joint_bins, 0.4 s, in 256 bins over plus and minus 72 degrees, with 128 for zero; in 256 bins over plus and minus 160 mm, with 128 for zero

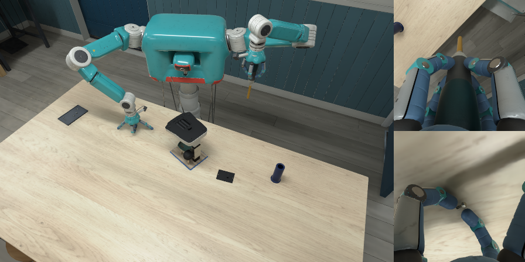R joints 86 56 -125 121 -116 44 -93, 327 -266 -1, 0 0 -100, 100 7 0, 12, tips 0 -13 111, 96 0 109, 0 13 111, -95 0 110. L joints 89 87 -48 118 -59 110 -50, 332 329 412, 0 0 -100, -34 -94 0, 22, tips 0 17 123, 17 0 123, 0 -19 122, -19 0 122. Torso joints 441. Base. Camera 1287 197 1079, -67 -8 -74, -10 99 -1

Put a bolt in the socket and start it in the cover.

128 128 128 128 128 128 128 0 128 133 128 128 128 128 128 124 128 128 128 128 128 128 128 128 128 128 128 15 128 128 128 128 128 128 128 128 128 128 128 128 128 128 128 128
